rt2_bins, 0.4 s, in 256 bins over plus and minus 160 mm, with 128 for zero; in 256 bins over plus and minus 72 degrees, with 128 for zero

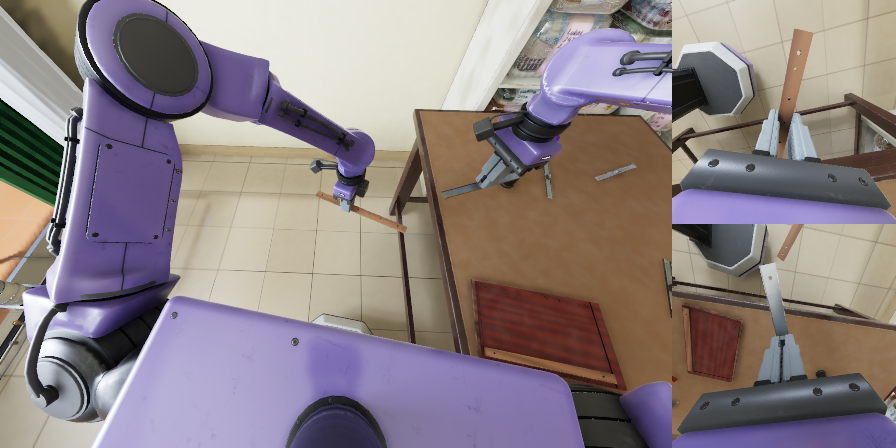R 478 -239 267, 0 0 -100, 88 47 0, 7. L 481 49 87, 0 1 -100, 96 -27 0, 18. Base. Camera 116 14 639, 47 9 -88, 19 -98 0

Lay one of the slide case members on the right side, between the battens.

0 115 104 128 128 128 122 255 129 104 128 128 128 122 255 128 128 112
